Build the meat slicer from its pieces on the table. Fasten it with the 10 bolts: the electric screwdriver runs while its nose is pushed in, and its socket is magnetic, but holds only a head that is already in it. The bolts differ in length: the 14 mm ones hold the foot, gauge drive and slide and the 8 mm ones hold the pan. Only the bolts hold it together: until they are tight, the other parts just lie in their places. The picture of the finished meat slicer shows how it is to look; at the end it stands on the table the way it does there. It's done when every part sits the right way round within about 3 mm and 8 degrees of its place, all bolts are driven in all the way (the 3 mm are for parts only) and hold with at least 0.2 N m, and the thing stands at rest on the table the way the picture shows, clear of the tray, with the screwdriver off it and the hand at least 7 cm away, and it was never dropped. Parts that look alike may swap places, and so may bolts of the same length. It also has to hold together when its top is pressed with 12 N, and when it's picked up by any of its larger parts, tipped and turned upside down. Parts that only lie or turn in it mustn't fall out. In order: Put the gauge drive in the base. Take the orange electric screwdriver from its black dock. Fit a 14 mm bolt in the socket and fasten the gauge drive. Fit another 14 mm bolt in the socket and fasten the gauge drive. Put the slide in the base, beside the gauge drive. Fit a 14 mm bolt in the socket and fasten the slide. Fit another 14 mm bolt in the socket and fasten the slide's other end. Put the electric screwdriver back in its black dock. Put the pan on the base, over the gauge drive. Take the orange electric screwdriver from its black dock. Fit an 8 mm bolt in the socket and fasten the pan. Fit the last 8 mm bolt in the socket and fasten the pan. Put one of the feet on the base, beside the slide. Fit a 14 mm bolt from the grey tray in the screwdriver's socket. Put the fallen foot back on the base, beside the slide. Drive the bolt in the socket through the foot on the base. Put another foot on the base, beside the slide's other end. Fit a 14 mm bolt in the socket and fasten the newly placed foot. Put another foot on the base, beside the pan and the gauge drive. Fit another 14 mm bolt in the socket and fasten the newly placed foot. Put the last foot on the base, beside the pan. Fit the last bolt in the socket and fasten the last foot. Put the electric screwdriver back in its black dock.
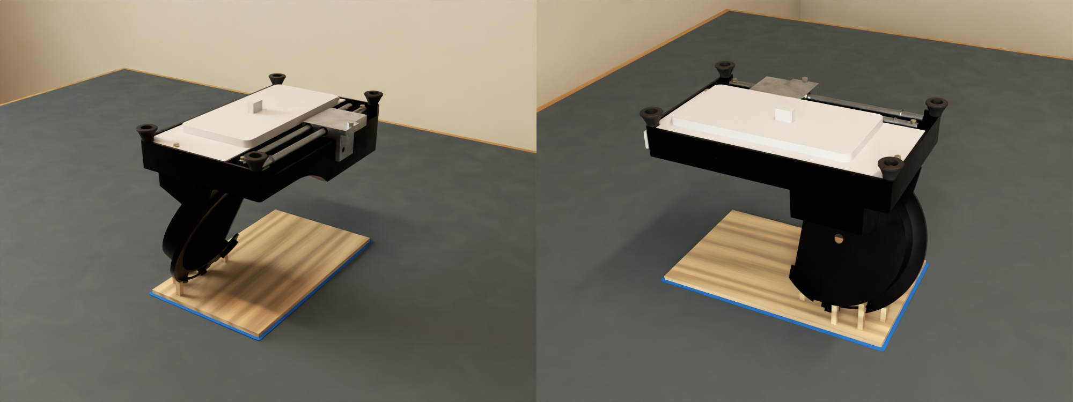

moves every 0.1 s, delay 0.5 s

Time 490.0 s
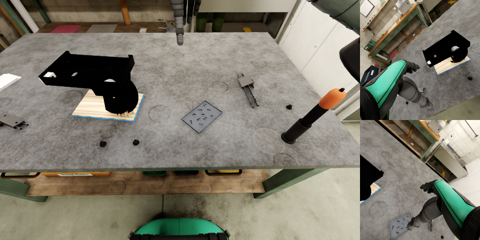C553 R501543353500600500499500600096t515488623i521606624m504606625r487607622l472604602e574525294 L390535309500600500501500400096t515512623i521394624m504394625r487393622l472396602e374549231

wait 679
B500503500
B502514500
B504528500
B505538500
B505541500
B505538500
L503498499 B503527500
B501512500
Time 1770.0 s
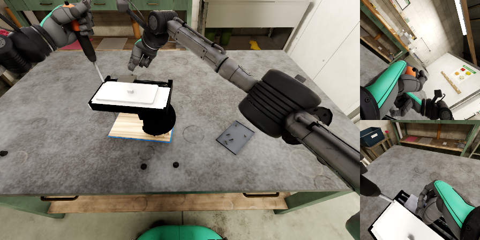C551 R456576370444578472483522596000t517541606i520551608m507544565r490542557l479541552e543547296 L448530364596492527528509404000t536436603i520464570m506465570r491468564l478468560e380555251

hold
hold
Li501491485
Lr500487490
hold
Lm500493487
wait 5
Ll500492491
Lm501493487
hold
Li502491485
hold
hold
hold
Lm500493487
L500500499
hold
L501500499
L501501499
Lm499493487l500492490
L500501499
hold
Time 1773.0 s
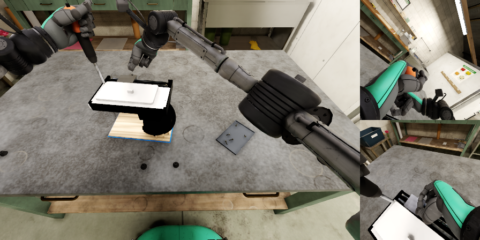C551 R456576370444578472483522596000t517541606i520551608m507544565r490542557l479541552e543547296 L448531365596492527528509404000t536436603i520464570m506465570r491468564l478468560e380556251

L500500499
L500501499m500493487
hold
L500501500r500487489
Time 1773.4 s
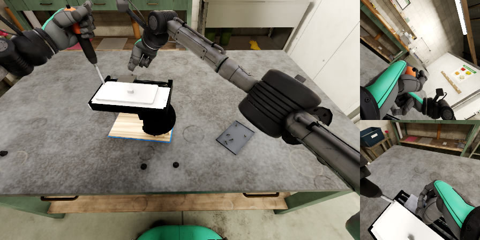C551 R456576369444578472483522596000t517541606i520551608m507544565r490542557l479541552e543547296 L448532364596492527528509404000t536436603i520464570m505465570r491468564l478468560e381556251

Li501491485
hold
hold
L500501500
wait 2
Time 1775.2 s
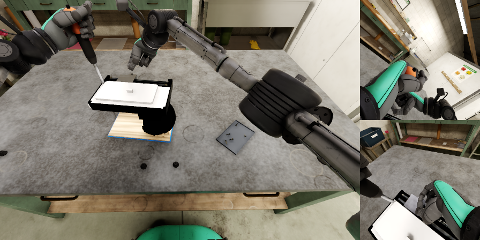C551 R456576369444578472483522596000t517541606i520551608m507544565r490542557l479541552e543547296 L448532364596493527528509404000t536436603i520464570m505465570r491468564l478468560e384564251

hold
hold
Lr500488489
hold
Lm499493487
hold
hold
hold
Lr500487490
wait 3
L500500500
L500498500i501491485
L501497499
hold
L500496498m500493487
hold
hold
L501499499
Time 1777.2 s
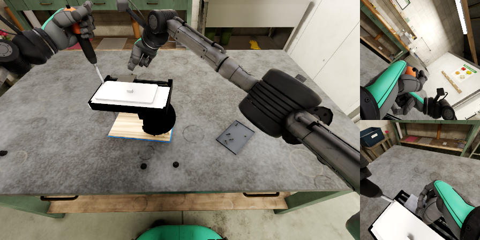C551 R456576369444578472483522596000t517541606i520551608m507544565r490542557l479541552e543547296 L448532364596493527528509404000t536436603i520464570m505465570r491468564l478468560e384564251

hold
L500500499
L500501499
L500501500
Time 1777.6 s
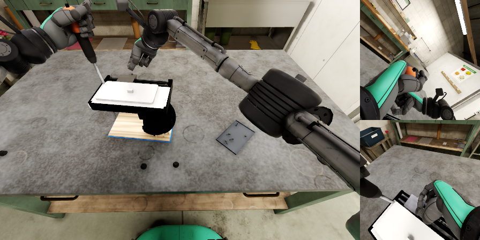C551 R456576369444578472483522596000t517541606i520551608m507544565r490542557l479541552e543547296 L448531364596492527528509404000t536436603i520464570m505465570r491468564l478468560e384564251

L500501500
hold
Lm501493487
hold
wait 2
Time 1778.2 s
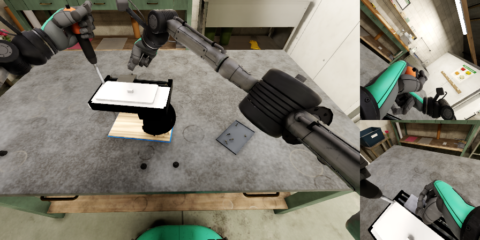C551 R456576369444578472483522596000t517541606i520551608m507544565r490542557l479541552e543547296 L448532364596492527528509404000t536436603i520464570m505465570r491468564l478468560e384564251

hold
hold
Lm500493487
Li502491485
hold
hold
Lm499493487
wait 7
L500499500
L500497499
L499497499
L499497500
hold
Lm500492487
hold
Li501490486
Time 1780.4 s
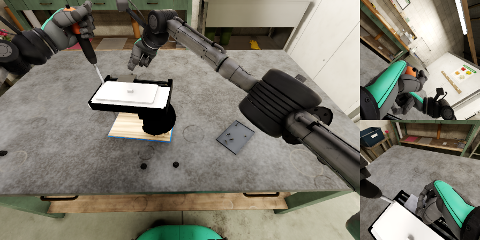C551 R456576369444578472483522596000t517541606i520551608m507544565r490542557l479541552e543547296 L448532364596492527528509404000t536436603i520464570m505465570r491468564l478468560e384564251

L500499499
L500500499
L500501499
L501501499
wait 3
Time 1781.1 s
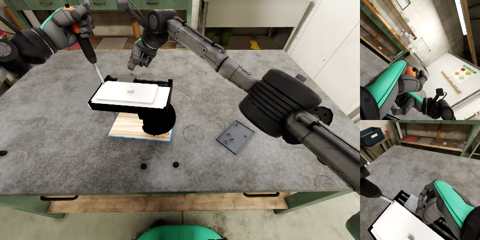C551 R456576369444578472483522596000t517541606i520551608m507544565r490542557l479541552e543547296 L448532364596492527528509404000t536436603i520464570m505465570r491468564l478468560e384564251

hold
L500499500
hold
Lm501493487
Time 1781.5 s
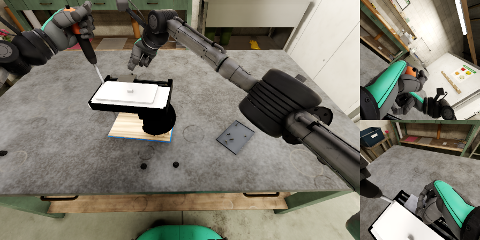C551 R456576369444578472483522596000t517541606i520551608m507544565r490542557l479541552e543547296 L448532364596492527528509404000t536436603i520464570m505465570r491468564l478468560e384565251

Li502491485
hold
hold
hold
Lm500493487
hold
hold
hold
hold
L501500499i501491485m499493487
hold
hold
hold
L500500500
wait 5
Lm500493487
hold
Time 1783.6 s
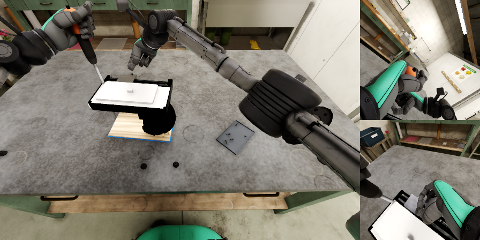C551 R456576369444578472483522596000t517541606i520551608m507544565r490542557l479541552e543547296 L448532364596492527528509404000t536436603i520464570m505465570r491468564l478468560e384564251

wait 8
L500502500i502491485
L500503500
L500503500
L500503500
L500504500m500493487
hold
hold
L499503501
L499504501
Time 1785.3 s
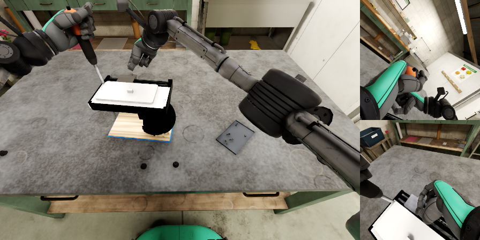C551 R456576369444578472483522596000t517541606i520551608m507544565r490542557l479541552e543547296 L448533364596493527528509404000t536436603i520464570m505465570r491468564l478468560e384565251

Li501491485
Ll501492490
L499504501
hold
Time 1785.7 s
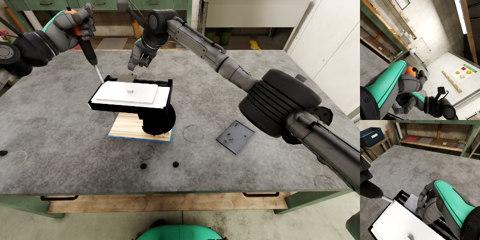C551 R456576369444578472483522596000t517541606i520551608m507544565r490542557l479541552e543547296 L448533364596493527528510404000t536436603i520464570m506465570r491468564l478468560e384565251

hold
L500504500
Ll500492491
L499504501
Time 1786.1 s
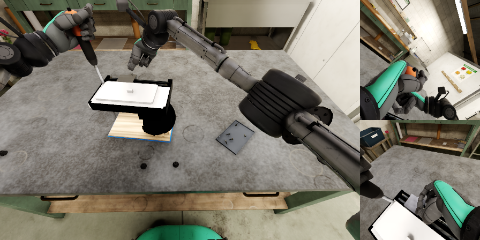C551 R456576369444578472483522596000t517541606i520551608m507544565r490542557l479541552e543547296 L448534364596493527528510404000t536436603i520464570m506465570r491468564l479468560e385565251

L499505501
hold
hold
hold
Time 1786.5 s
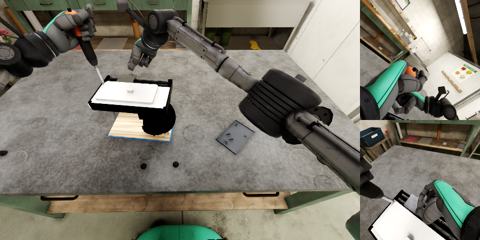C551 R456576369444578472483522596000t517541606i520551608m507544565r490542557l479541552e543547296 L448534364596493527528510404000t536436603i520464570m506465570r491468564l479468560e385566251

hold
hold
Ll499492490
L499505501
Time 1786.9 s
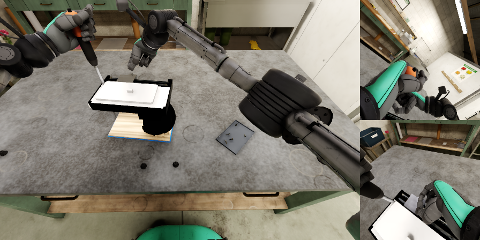C551 R456576369444578472483522596000t517541606i520551608m507544565r490542557l479541552e543547296 L448534364596493527528510404000t536436603i520464570m506465570r491468564l478468560e385566251

hold
hold
Ll500492490
hold
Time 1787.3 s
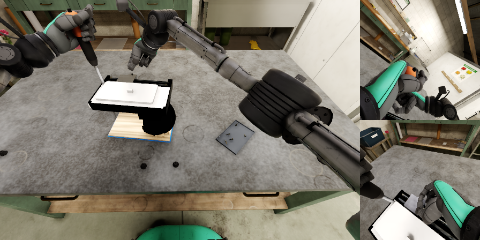C551 R456576369444578472483522596000t517541606i520551608m507544565r490542557l479541552e543547296 L448534364596493527528510404000t536436603i520464570m506465570r491468564l478468560e385566251

L500505501
hold
hold
hold
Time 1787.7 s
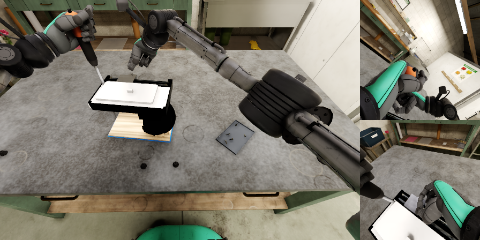C551 R456576369444578472483522596000t517541606i520551608m507544565r490542557l479541552e543547296 L448534364596493527528509404000t536436603i520464570m506465570r491468564l478468560e385566251

hold
hold
L499505501
Lr499488490
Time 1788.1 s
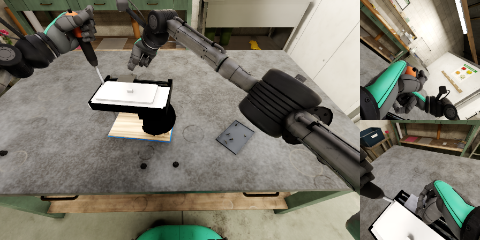C551 R456576370444578472483522596000t517541606i520551608m507544565r490542557l479541552e543547296 L448534364596493527528510404000t536436603i520464570m506465570r491468564l478468560e385566251

Ll500492490
hold
hold
Le546556508
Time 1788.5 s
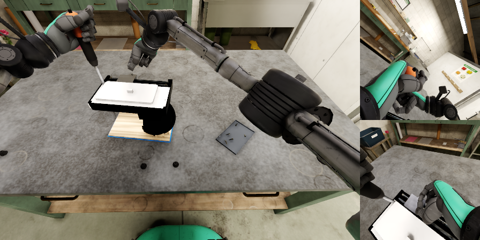C551 R456576369444578472483522596000t517541606i520551608m507544565r490542557l479541552e543547296 L448534364596493527528510404000t536436603i520464570m506465570r491468564l478468560e385566251

hold
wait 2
Lr500488489
hold
hold
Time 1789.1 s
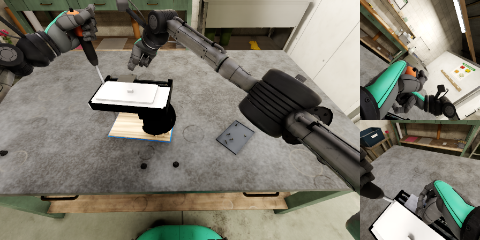C551 R456576370444578472483522596000t517541606i520551608m507544565r490542557l479541552e543547296 L448534364596493526527510404000t536436603i520464570m506465570r491468564l478468560e390573252

hold
hold
hold
hold
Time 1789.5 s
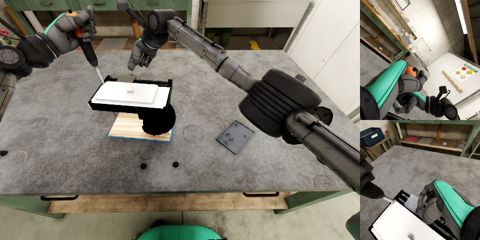C551 R456576370444578472483522596000t517541606i520551608m507544565r490542557l479541552e543547296 L448535364596493528528510405000t536436603i520464570m506465570r491468564l478468560e396579253

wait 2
L499504501
L499502500
L499497500
L500492500
L500485500
L499476500
L500477499
L501484498
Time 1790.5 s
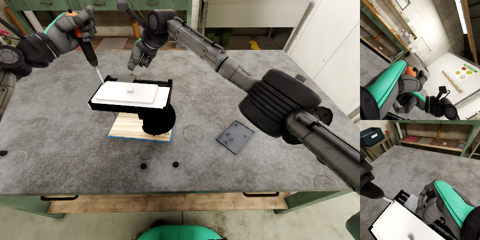C551 R456576369444578472483522596000t517541606i520551608m507544565r490542557l479541552e543547296 L448534364596493527528510404000t536436603i520464570m506465570r491468564l478468560e396579253

L500492499r500487490
L500497500
hold
Li502491485
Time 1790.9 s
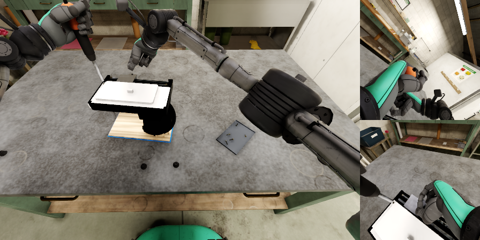C551 R456576369444578472483522596000t517541606i520551608m507544565r490542557l479541552e543547295 L448529364596492527528509404000t536436603i520464570m505465570r491468564l478468560e395576254

hold
hold
hold
hold
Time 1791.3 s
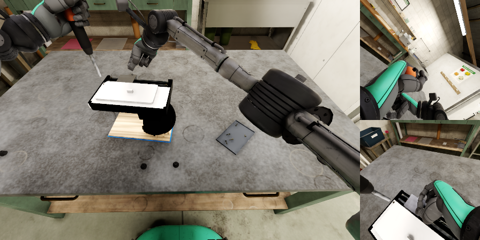C551 R456576369444578472483522596000t517541606i520551608m507544565r490542557l479541552e543547296 L448525364596492527528509404000t536436603i520464570m505465570r491468564l478468560e394575256

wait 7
Li501491485
hold
hold
Ll501492489
hold
Ll500492490
hold
Ll499490489
hold
hold
hold
hold
hold
Lr501487490
hold
hold
Li502491485
Lr500487490
Ll499489490
hold
hold
hold
Ll500490489
hold
hold
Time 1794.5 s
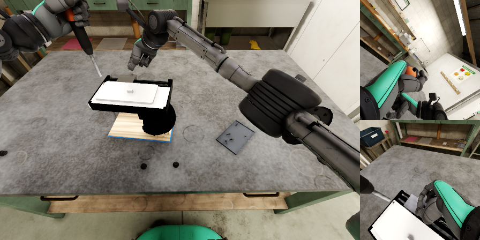C551 R456576369444578472483522596000t517541606i520551608m507544565r490542557l479541552e543547296 L448525364596492527528509404000t536436603i520464570m505465570r491468564l478468560e394575256

hold
Li501491485
Ll500490490
Lr499487490l499490490
Ll500490490
Ll500492490
hold
hold
hold
hold
hold
hold
hold
hold
Lm499493487
hold
Lr500487490l500492490
Li502491485
hold
Lm500493487
hold
hold
hold
hold
hold
hold
hold
hold
Lm500493487
hold
hold
hold
Li501491485
hold
Lr501487490
hold
hold
hold
hold
hold
hold
Lr500488490
hold
Lm501493487
hold
hold
Li502491485
Lm500493487
hold
hold
Lr499488490
hold
Lm499493487
hold
hold
Li501491485
hold
hold
Lr500488490
hold
Lm500493487
hold
hold
hold
hold
Lr501487490
hold
hold
hold
Li502491485
hold
hold
hold
hold
hold
hold
Lr500487490
hold
Lm501493487
Li501491485
hold
hold
Lm500493487r499488490
hold
hold
hold
hold
Lm499493487
hold
hold
hold
hold
Lr500487490
hold
hold
Li502491485m500493487
hold
hold
hold
hold
Lr501487490
hold
hold
hold
hold
hold
Li501491485m500493487r500487490
hold
hold
hold
hold
hold
hold
hold
hold
hold
Lr499487490
Ll501492490
hold
hold
Ll500492490
Ll499490489
hold
Li502491485
hold
hold
hold
hold
hold
Lr500487490
hold
hold
hold
hold
hold
Li501491485
hold
hold
hold
hold
hold
hold
hold
hold
hold
hold
Lr501487490
hold
Li502491485
hold
hold
Lr500487490
hold
hold
hold
hold
hold
hold
Li501491485
hold
hold
Lr499487490l499490490
hold
Lm500493486
hold
hold
hold
hold
hold
hold
hold
hold
Li502491485m500493487
Lr500487490l500490489
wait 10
Li501491485
hold
hold
hold
hold
hold
hold
Lm500492487
Lr501487490
hold
Ll499490490
hold
hold
Li502491485r500487490
hold
hold
hold
hold
hold
hold
hold
hold
hold
Li501491485r499487490
hold
Ll500490489
hold
hold
hold
Ll500491490
Lm500492488
hold
hold
R503499499501499500500e505498501 L499498496
R509500497501497499500 L498498489500498501500
R519500495502495499500e524500503 L497498479500495502500
R530499491504493498500 L495498467499493502500r500487490
R540497488505490498500i500497498 L497497458500493502500
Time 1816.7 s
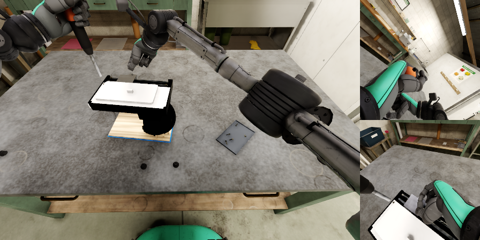C551 R456576369444578472483522596000t517541606i520551608m507544565r490542557l479541552e543547296 L448525364596492527528509404000t536437603i520464570m506465570r491468564l478468560e394575256

R546498486505488497500 L503498453501496502500i502491485
R549499487505488497500 L509500452502501502500e493501459
R549501488506487497500 L515502455504507502500m500493487
R549502488506487497500 L520503458505512502500
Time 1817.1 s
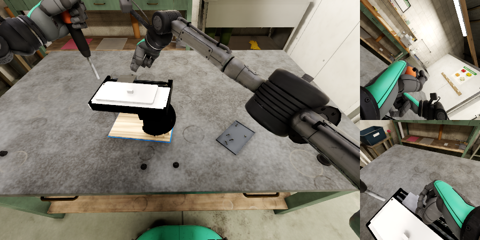C551 R460576368446579471480521596000t517541606i520551608m507544565r490542557l479541552e549547296 L447525360595492531531509405000t536437603i520464570m506465570r491468564l478468560e390574250

R549501487505487497500e539503487 L523504459506514503500
R549500486505487497500 L525506458506515503500
R548498486505487497500 L527508460507516503500
R548498486505488497500 L528511463508515505500l499492490
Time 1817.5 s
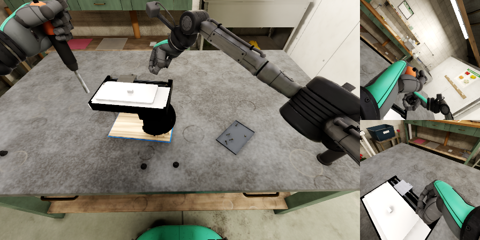C551 R481576363455584470464513592000t517541606i519551607m507544565r490542557l479541552e572552294 L448525339593494536536511407000t536437603i520464570m506465570r491468564l478468560e384573229

R549498486505488497500t500502499i500499499m500500502r500500502l500500502 L530516469508514507500
R550499487506487497500t500499500i499503500m500497505r500499504l501499506 L532522474509513508500
R549498488506487497500t500498500i499504500m499499507r500498507l500499504 L533525478510512509500
R548499488505487496500t500497500m499501505e524494482 L534527480511511509500
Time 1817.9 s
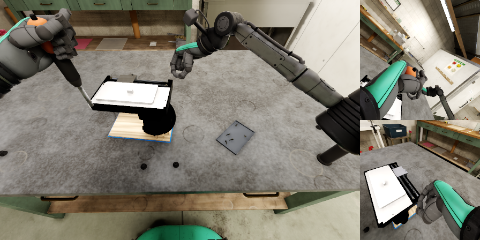C551 R500577357463588470450508586000t517541606i519551607m507544565r490542557l479541552e584553289 L456527322598495519520518404000t536437603i520464570m506465570r491468564l478468560e388579222

R548498489505487496500i500502500m500501504r500499504l500500502 L534527481511511510500i501491485l500491490
R548499489505488497500 L533527480510511510500
R547502489505488497500m500500502 L533528480510511510500
R543508490506487497500l500499501 L534527481511511510500
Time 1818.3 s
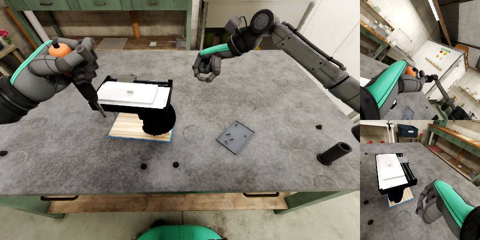C551 R521576352472592473435503576000t517540606i519553608m507543567r490542560l479540555e597554281 L469535308600502499499530405000t536437603i520464570m506465570r491468564l478468560e398588218

R535519491505487497500 L534526481511511510500
R526530493505488497500 L534526480510511510500
R518539494506488497500 L534527480510510510500l500491490
R513545495506488497500l501500500 L534528480511510510500
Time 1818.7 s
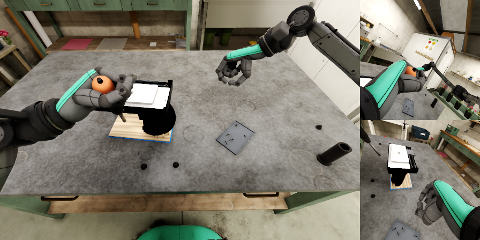C551 R542576347482595476423501563000t517538606i519556608m506543573r490540566l478540558e607552273 L483548299598516485479543412000t536437603i520464570m506465570r491468564l478468560e403593217

R512547496506488497500e501509494 L534527479511510510500r501487490
R512547497506488496500 L534527479511510510500
R513546496506488496500 L534527480511510510500
R513547495506488497500 L534527480511510510500m499493487
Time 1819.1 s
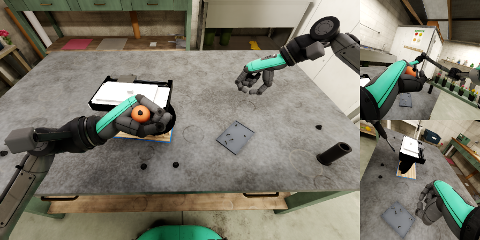C551 R558586343491598483411499546000t517537606i519556608m506543574r490540566l478539559e613554264 L500562288590533471457552426000t536437603i520464570m506465570r491468564l478468560e406595221

R513545496506489497500 L534527479511510509500r500487490
R511539496505491498500 L534526479511510509500
R507528496503493498500 L534525480511510510500
R505517497502496498500 L533526480512510510500
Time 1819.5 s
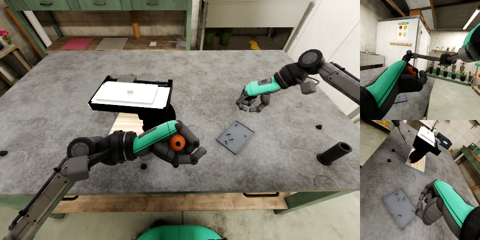C551 R564607341498600491404501529000t517537606i519556608m506543574r490540566l479539559e613559262 L515575279579549464440556443000t536437603i520464570m506465570r491468564l478468560e410597227

R502508499501498499500 L533527480512510509500
L535527480511510509500i502491485e529507513
L536527480511510510500
L536527480511509510500m500493487
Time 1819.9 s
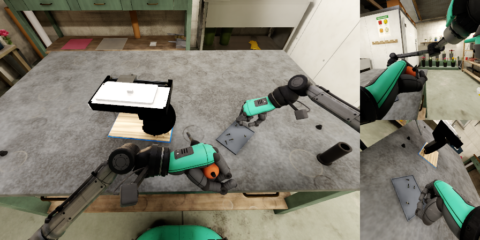C551 R569623340502600498401502515000t517537606i519556608m506543574r490540566l479539559e611563261 L527586271568562462427555460000t536437603i520464570m505465570r491468564l478468560e416599232

L536527480512509509500
L535526479512510509500
L534525479511509508500r499487490
L529521482509508507500
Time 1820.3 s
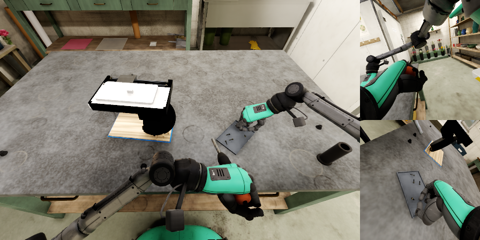C551 R570628339504600499401504511000t517537606i519556608m506543574r490540566l479539559e611564261 L542599261553576463415550481000t536437603i520464570m505465570r491468564l478468560e427602239

L521515487507506505500
L512508493505503503500
L505503497
hold
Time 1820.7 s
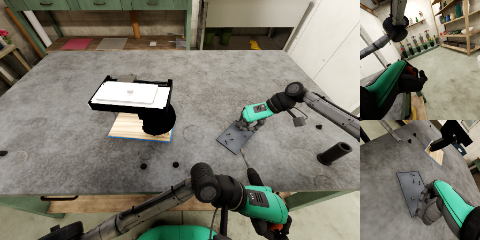C551 R570628339504600499401504511000t517537606i519556608m506543574r490540566l479539559e610564261 L556611252536588469408539502000t536437603i520464570m505465570r491468564l478468560e441603245

Li501491485
L500498500502500500500m501492487
hold
hold
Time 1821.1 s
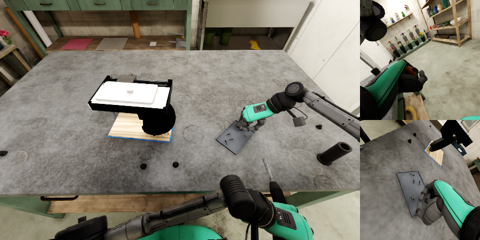C551 R570628339504600499401504511000t517537606i519556608m506543574r490540566l479539559e610564261 L565619246526593474406531515000t536437603i520464570m505465570r491468564l478468560e451602247

Ll501491489
hold
hold
Lm500492487
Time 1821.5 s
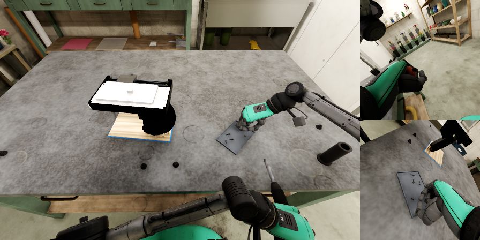C551 R570628339504600499401504511000t517537606i519556608m506543574r490540566l479539559e610564261 L566619246526593475406530515000t536437603i520464570m505465570r491468564l478468560e451602247

hold
Ll500491490
hold
hold
hold
hold
Lm499492487
hold
Ll499492490
hold
hold
hold
Li502491485m500492487r500487491
hold
Ll500491490
hold
hold
Ll500491490
hold
Lm501492487r500487490
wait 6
Lm500492487
hold
hold
hold
Lm499492487
Li501491485
hold
hold
hold
hold
hold
Lm500492487
hold
Rt501502500i500498500 L500499501
R498502499500498500500t500504500i500495500 L501500507499499501500
R495506498500495500500t500504500 L502502516497499502500
R494509499500494500500t500504500 L503505530495498504500e506490523
R496510500500495500500t500501499i500498499 L505507542492497506500e507481541
R497508500t501503498i501496498m500500497r500501498l500500498 L505509547491497506500e508474547
R499505500i501495497r500500497 L505510547492497506500m501492487e509472542
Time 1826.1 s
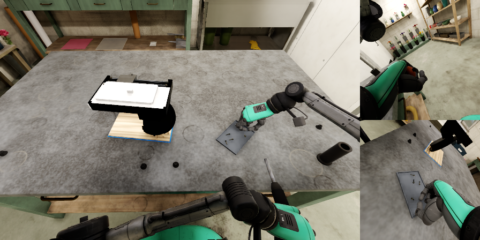C551 R570628339504600500401504511000t517538606i519555608m506543574r490540566l479539559e610565261 L566619247526593475406530515000t536437603i520464570m505465570r491468564l478468560e452601248

Rm500500497r500500497l501500497 L503509538495497504500l501491489e508476531
Rm500500497r500500497 L502508527498498502500e506483520
Rm500500497r500500497l501501498 L500507517e503489512
Rm500500497r500500497l500500498 L500504510
